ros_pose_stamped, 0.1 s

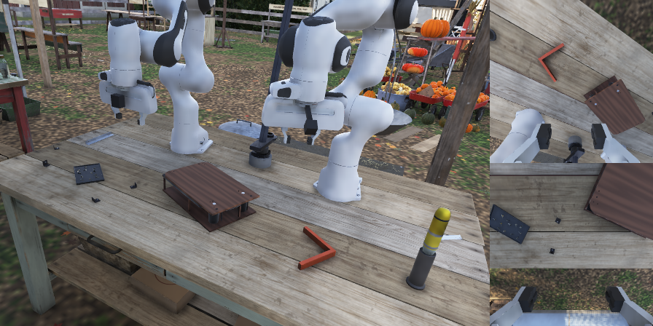R 515 -246 292, 0 0 -100, 0 100 0, 80. L 478 293 344, -1 0 -100, 48 -88 0, 46. Camera 1263 511 648, -82 -38 -43, -45 89 8
right_pose: {position: {x: 0.5153, y: -0.2464, z: 0.2923}, orientation: {x: -0.001, y: 1.000, z: 0.000, w: 0.001}}
right_gripper: {position: 0.0800}
left_pose: {position: {x: 0.4779, y: 0.2934, z: 0.3439}, orientation: {x: -0.968, y: -0.249, z: 0.004, w: 0.000}}
left_gripper: {position: 0.0463}

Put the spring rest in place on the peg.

right_pose: {position: {x: 0.5152, y: -0.2465, z: 0.2924}, orientation: {x: -0.001, y: 1.000, z: -0.001, w: 0.001}}
left_pose: {position: {x: 0.4659, y: 0.3442, z: 0.3313}, orientation: {x: -0.949, y: -0.316, z: 0.005, w: 0.003}}
left_gripper: {position: 0.0433}
